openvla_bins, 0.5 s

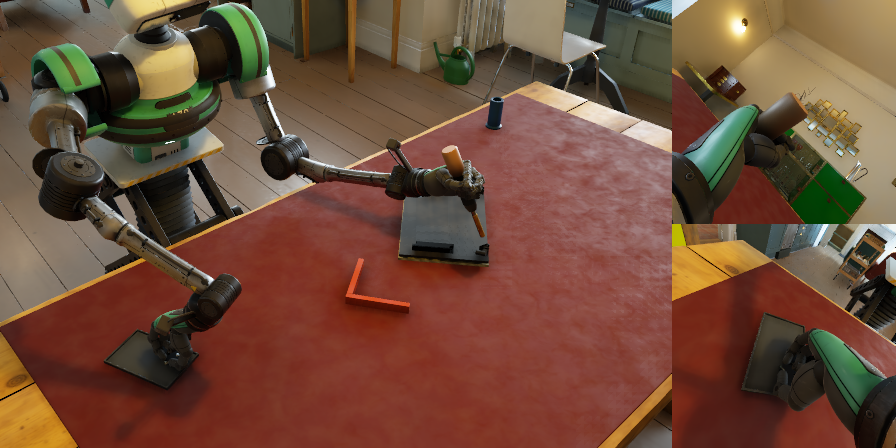R -313 262 1297, -14 90 42, -77 -37 53, 3, tips 18 34 106, 18 61 108, 6 43 74, -10 40 66, -21 39 59. L 269 -74 1387, 19 41 -89, -89 45 1, 0, tips 14 -49 121, 23 -43 123, 5 -46 123, -9 -33 64, -21 -36 65. Base. Camera 1720, 0 -82 -58

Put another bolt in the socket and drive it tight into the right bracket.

128 128 128 128 128 128 0 128 131 127 128 124 128 128 128 128 128 128 128 128 128 128 128 128 128 128 128 128 0 128 128 128 128 128 128 128 128 128 128 128 128 128 128 128 128 128 128
